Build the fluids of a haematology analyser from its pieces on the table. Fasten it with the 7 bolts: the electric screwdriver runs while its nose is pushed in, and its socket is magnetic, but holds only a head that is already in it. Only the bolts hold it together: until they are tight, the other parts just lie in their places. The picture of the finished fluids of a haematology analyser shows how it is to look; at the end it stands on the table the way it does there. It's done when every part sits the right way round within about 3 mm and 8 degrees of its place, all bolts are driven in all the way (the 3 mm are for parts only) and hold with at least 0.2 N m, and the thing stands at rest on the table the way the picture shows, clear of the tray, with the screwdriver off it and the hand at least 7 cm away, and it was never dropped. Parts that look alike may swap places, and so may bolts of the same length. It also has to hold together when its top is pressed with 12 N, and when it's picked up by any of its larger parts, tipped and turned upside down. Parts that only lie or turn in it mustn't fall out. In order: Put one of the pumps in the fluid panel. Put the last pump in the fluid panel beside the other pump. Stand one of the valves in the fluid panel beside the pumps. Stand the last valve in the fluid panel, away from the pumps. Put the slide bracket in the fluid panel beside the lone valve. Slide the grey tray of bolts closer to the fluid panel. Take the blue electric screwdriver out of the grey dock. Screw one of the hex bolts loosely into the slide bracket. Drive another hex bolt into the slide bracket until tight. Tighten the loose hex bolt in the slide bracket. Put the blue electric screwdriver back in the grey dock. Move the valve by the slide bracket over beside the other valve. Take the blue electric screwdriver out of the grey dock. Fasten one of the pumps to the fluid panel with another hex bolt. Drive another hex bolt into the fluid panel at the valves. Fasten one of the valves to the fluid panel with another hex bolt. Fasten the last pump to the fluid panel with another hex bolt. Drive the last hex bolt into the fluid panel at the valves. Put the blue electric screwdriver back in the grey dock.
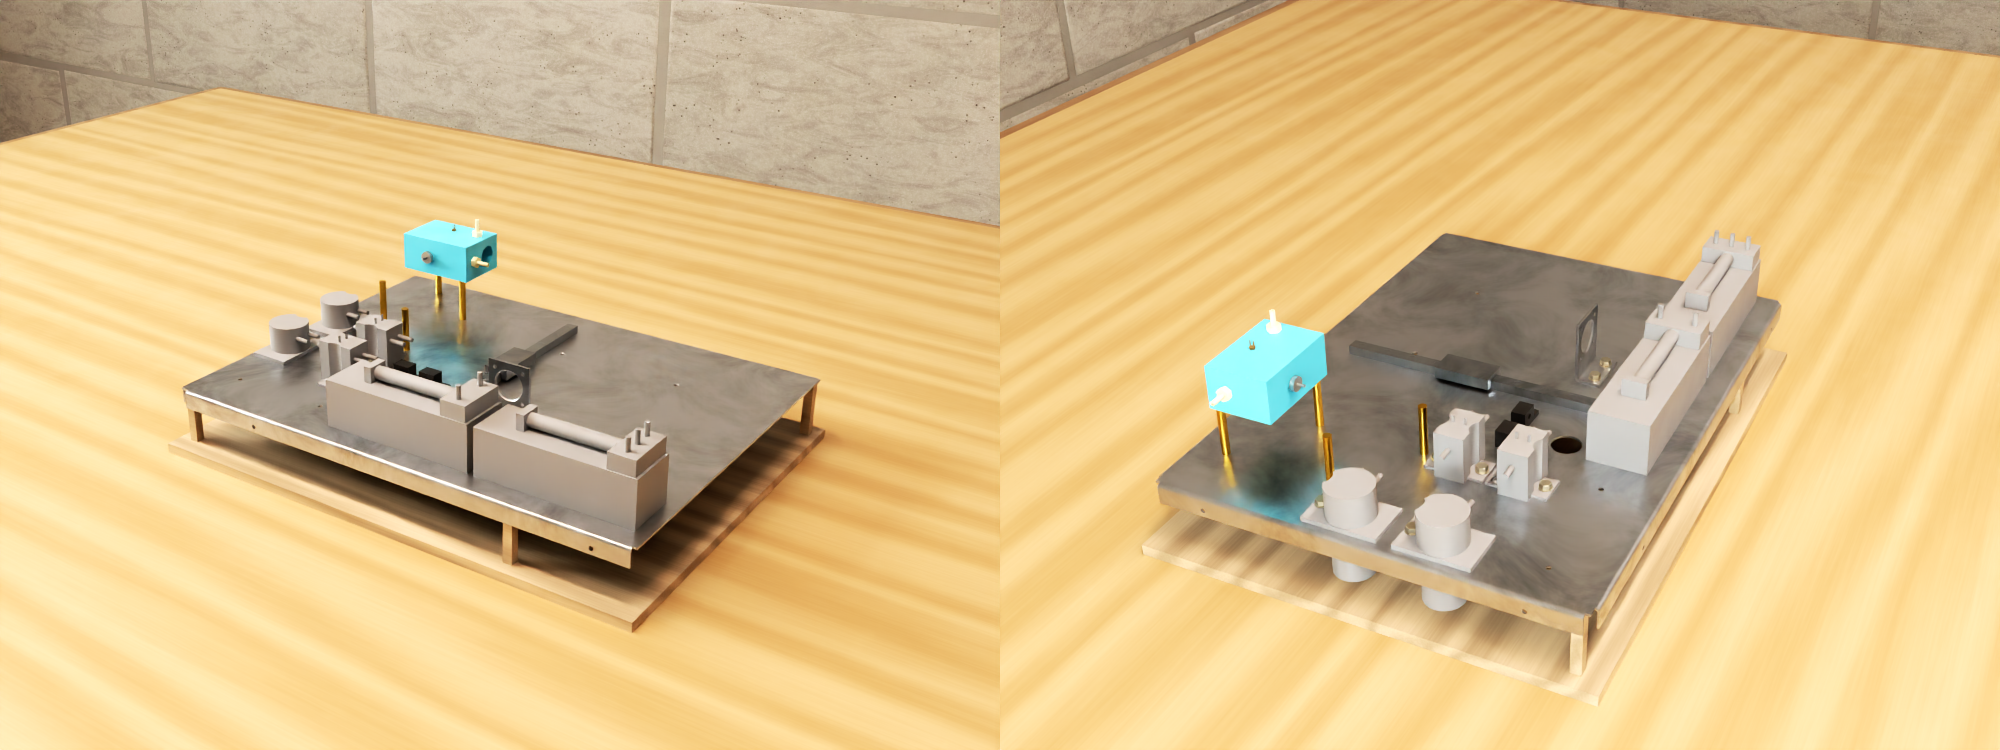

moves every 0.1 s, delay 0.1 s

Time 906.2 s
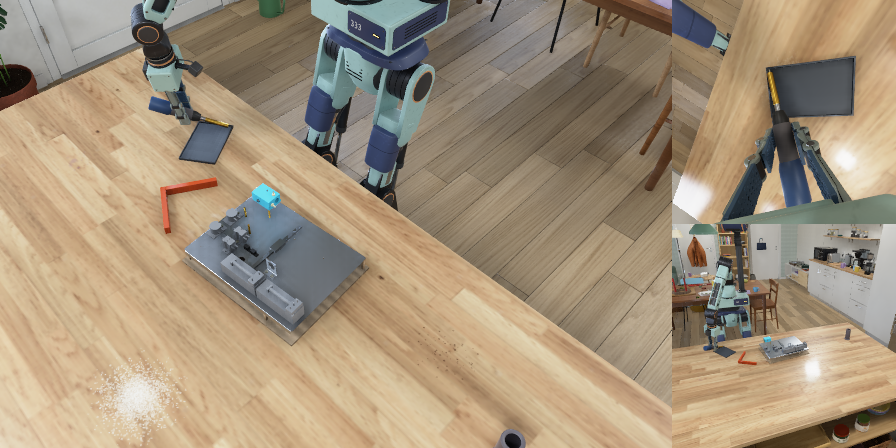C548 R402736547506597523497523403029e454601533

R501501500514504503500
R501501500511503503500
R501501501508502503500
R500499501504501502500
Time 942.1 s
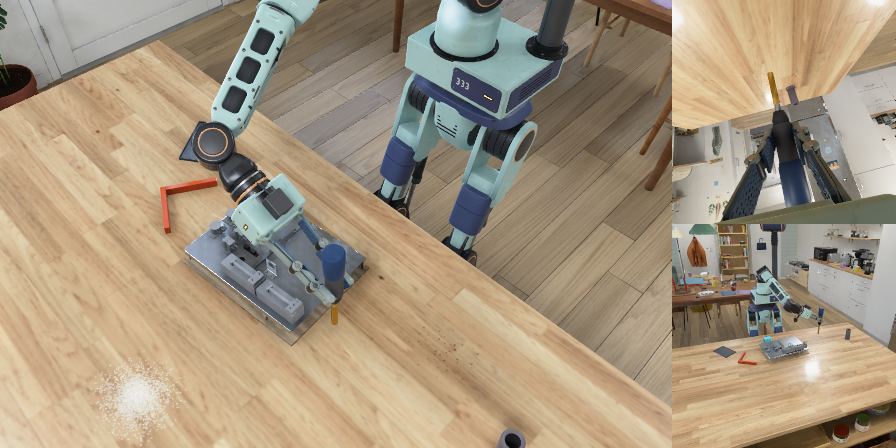C548 R501687379563552443568496573029e495613488

R534502480513513503500
R538503476514515504500
R540503475513517505500
R540502475510518506500
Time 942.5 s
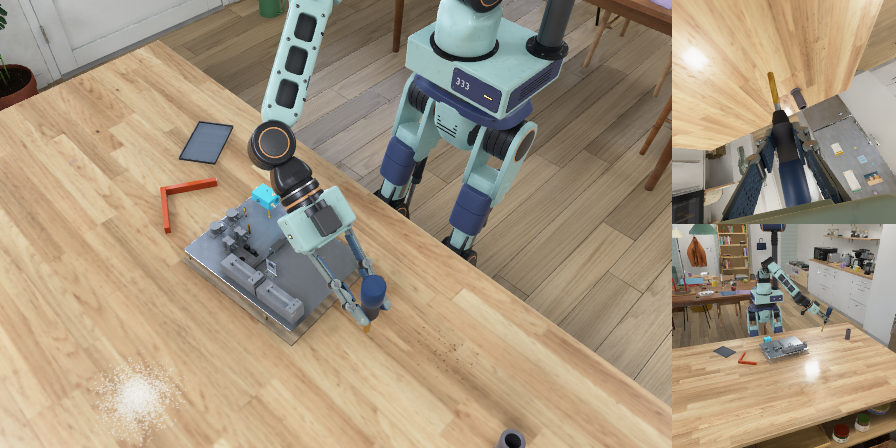C548 R518689369547567443583487554029e508598481

R539501475507519507500
R539501475504520507500
R541501474501520506500
R540501474499520506500
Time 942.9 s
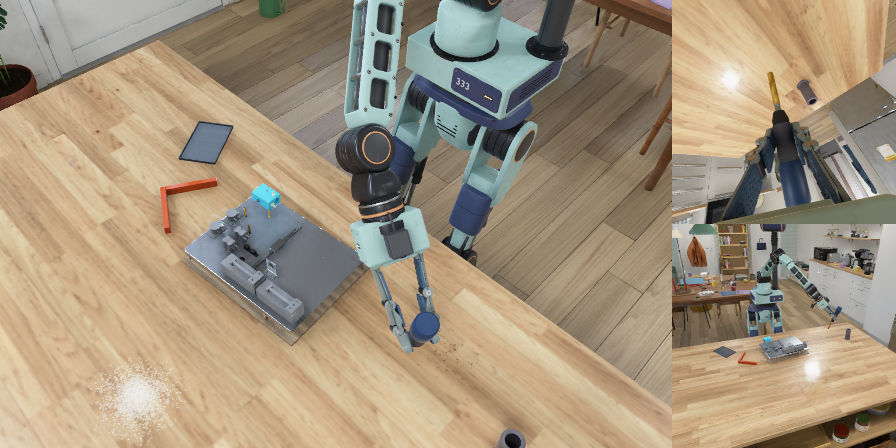C548 R535691358523575437596492526029e528587472

R540500474496520506500
R542498473492519506500
R541498474489518505500
R540498474487518504500
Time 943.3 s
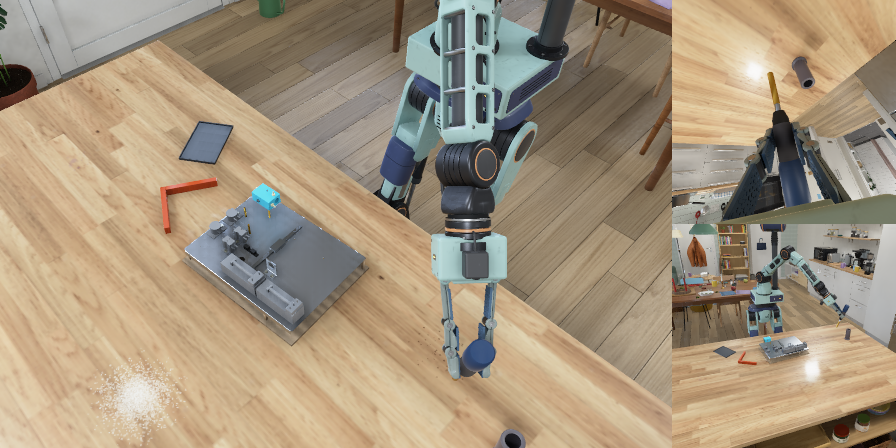C548 R553691347497568427600501497029e552585463

R539499474484517503500e533520479
R537503476484514502500
R527508483487510501500
R517512489491506501500
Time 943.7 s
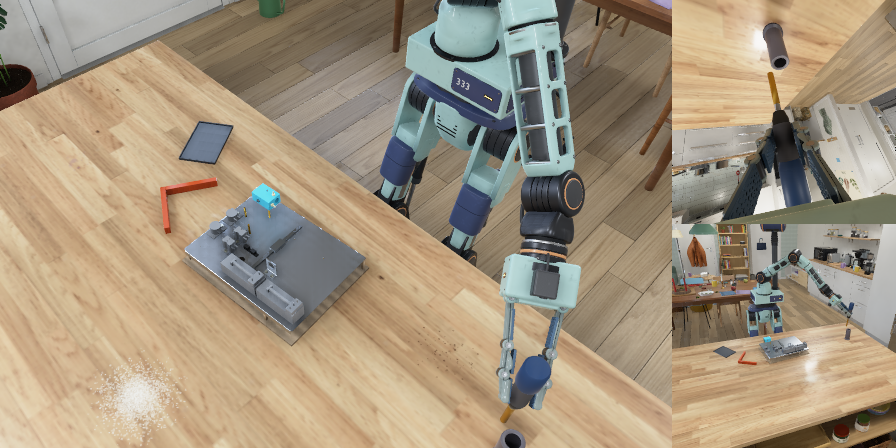C548 R568693337478551417597501475029e565594455

R507512496
R502509499
hold
hold
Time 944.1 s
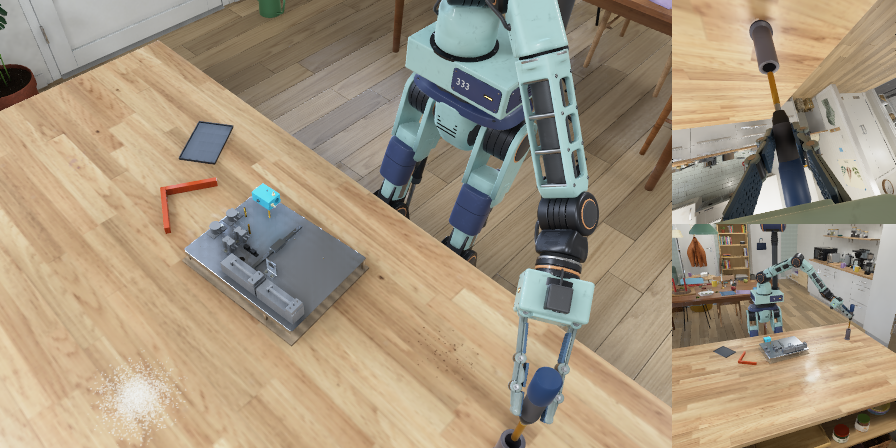C548 R570697336476548416596501473029e566599452

hold
R500500501499500500500
hold
hold
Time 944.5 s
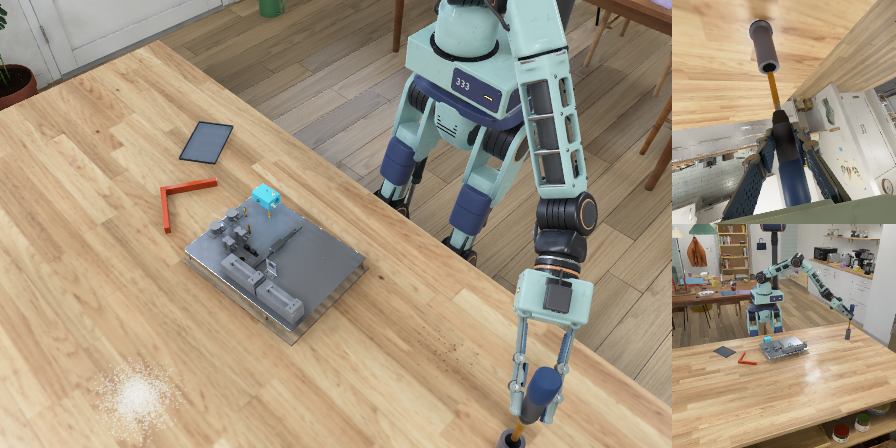C548 R570697336476548415596500473029e566599452

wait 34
R500500500
R501503500
R501506500
R500509500
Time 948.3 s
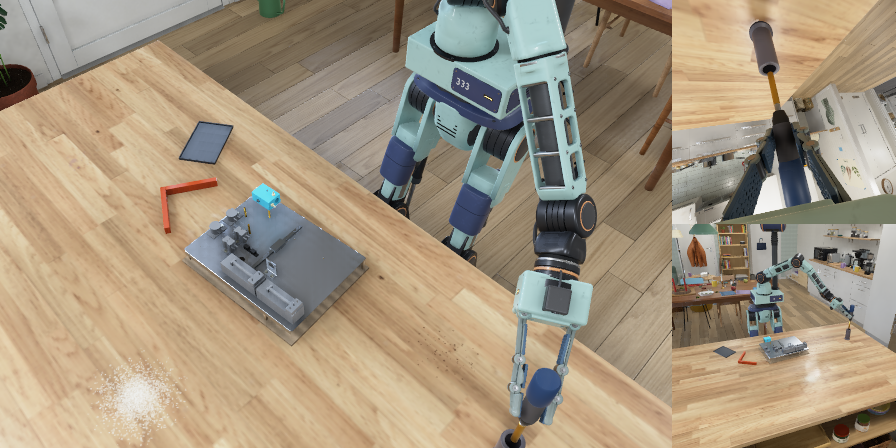C548 R570698336476548415596500473029e566601451

R500512500
R500516500
R500519500
R500521501
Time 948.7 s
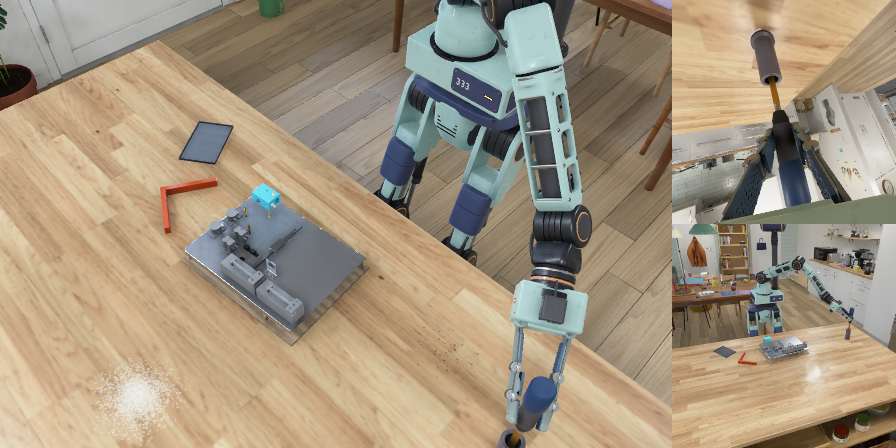C548 R570705336476548415596500473029e566606449

R500521502
R500520501e496517494
R500517500
R500513500
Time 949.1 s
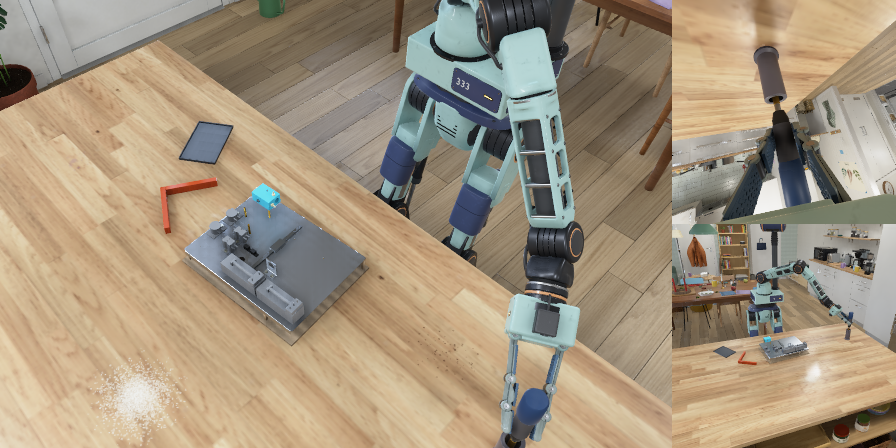C548 R570715336476548415596500473029e565613446

R501507500
hold
hold
hold
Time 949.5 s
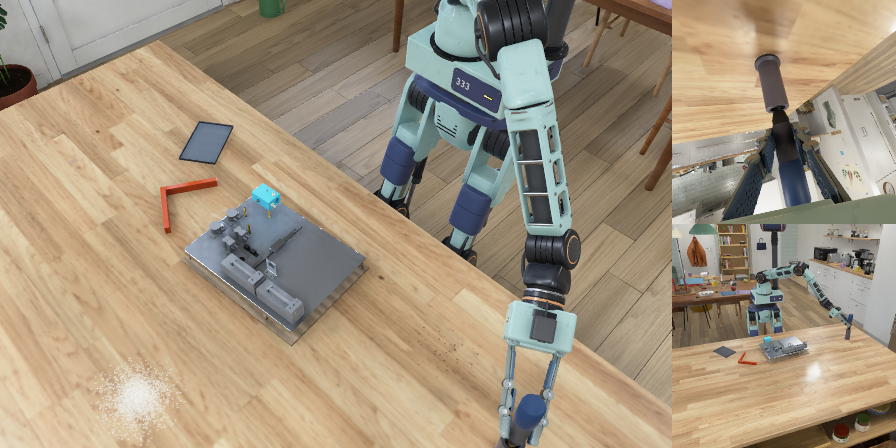C548 R570717336476548415596500473029e565615446

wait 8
R500501500
R500503500
R500504500
R501504500
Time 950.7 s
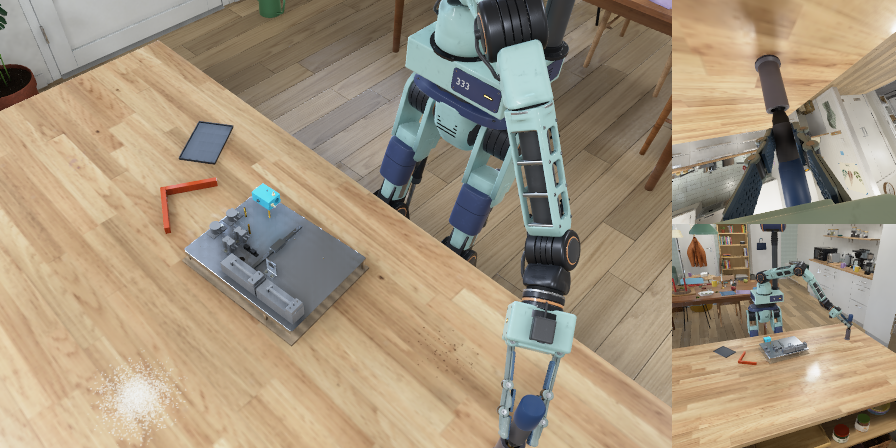C548 R570718336476548415596500473029e565616445

R501504500
R500504501
R499504501
R499504501
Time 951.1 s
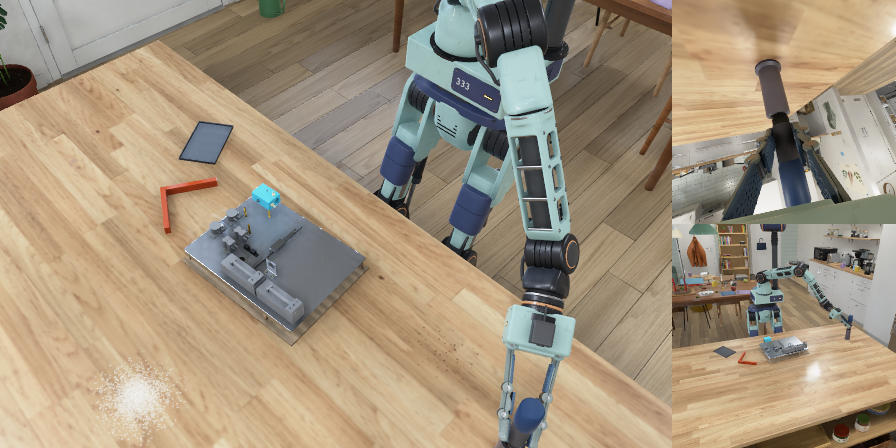C548 R570720336476548415596500473029e565618445

R500504500
R500504501
R500505501501500500500
R500500500500500500500
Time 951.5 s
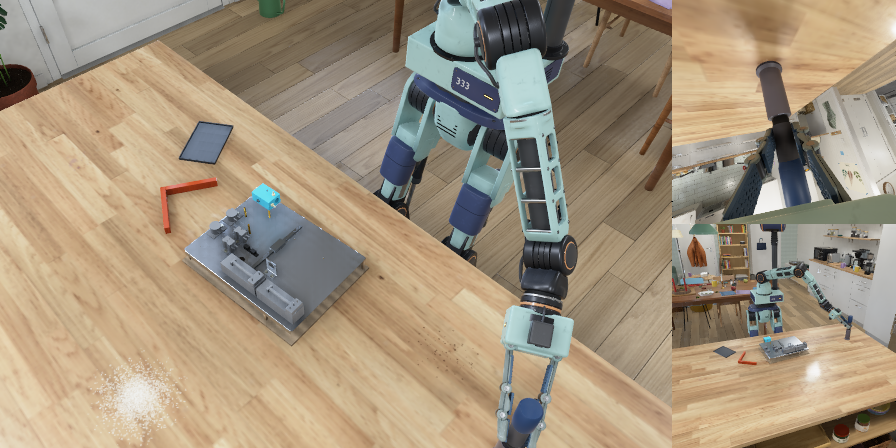C548 R570720336476547415596500473029e565618445

hold
hold
hold
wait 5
R500501500501500500523
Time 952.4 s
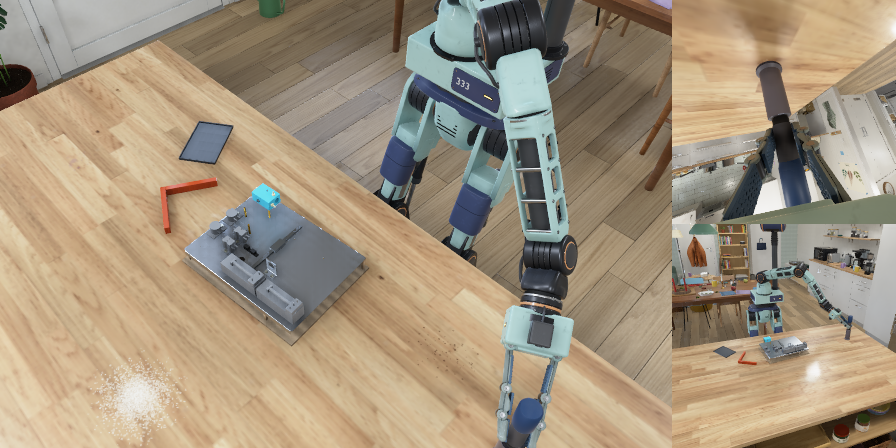C548 R570720336476547415596500473029e565618445

hold
hold
hold
hold
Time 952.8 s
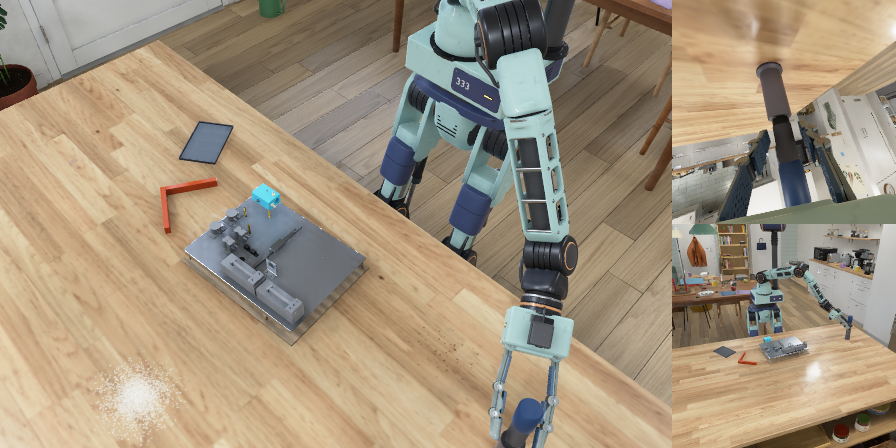C548 R570721336476548415596500473052e565618445

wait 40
R501498503
R502496506
R503493511
R504491515
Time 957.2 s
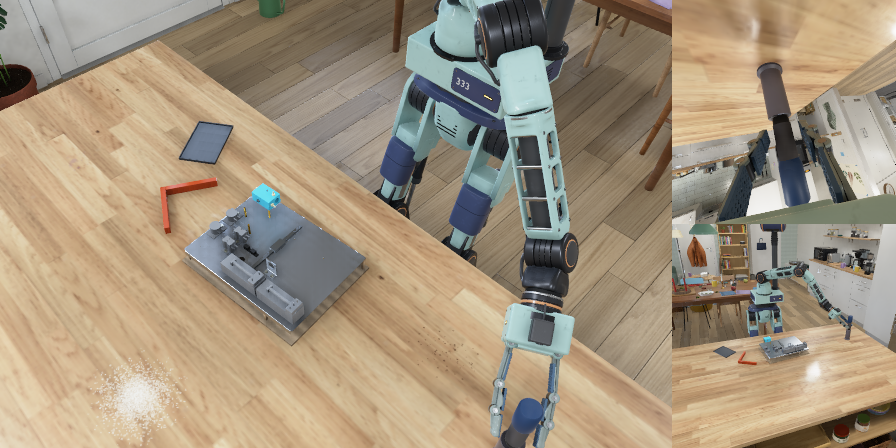C548 R570720337476548415596501473052e565617445

R505487519
R506485520
R506485519
R505486517
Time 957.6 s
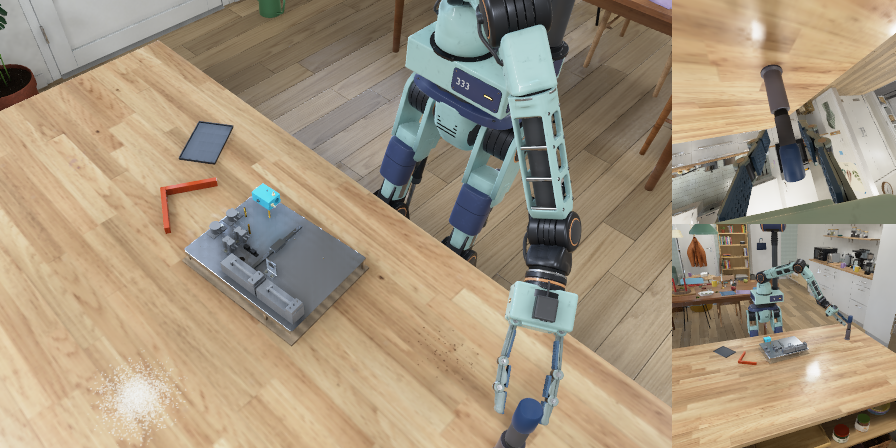C548 R573714346476548415596500473052e565606449

R503490511
R502494506
R501497502
R501499501
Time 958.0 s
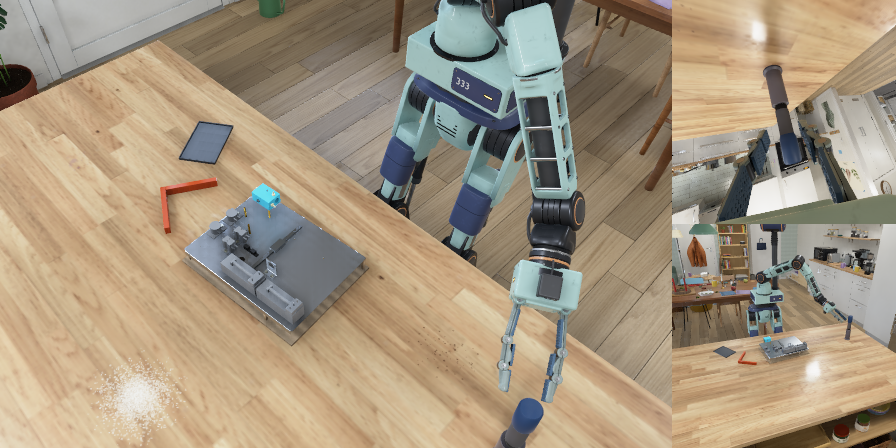C548 R574710351476548415596500473052e566602450

hold
hold
hold
hold
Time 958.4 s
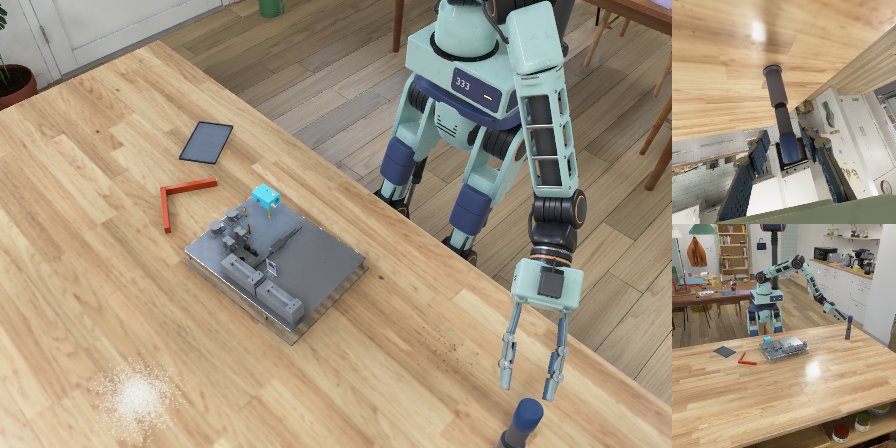C548 R574709351476548415596501473052e566602450

hold
hold
hold
hold
